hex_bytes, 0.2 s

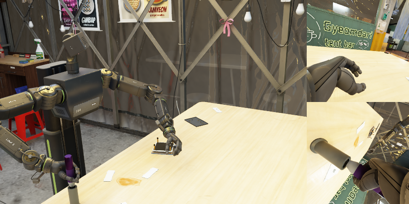R -345 699 1154, 71 35 -61, 61 12 78, 0, tips 13 39 101, 17 45 104, 4 38 101, -10 41 103, -23 41 91. L 51 734 1433, -34 59 -73, -85 13 50, 24, tips 13 -21 104, 20 -58 105, 6 -57 105, -8 -34 55, -18 -33 50. Base. Camera 837, -1 31 95, 100 5 0

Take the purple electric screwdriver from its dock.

6D97E1794800800800FF4800800800800800800800800800800800800800800800800800800800800800B3A800800800800800800800800800800800800800800800800800800
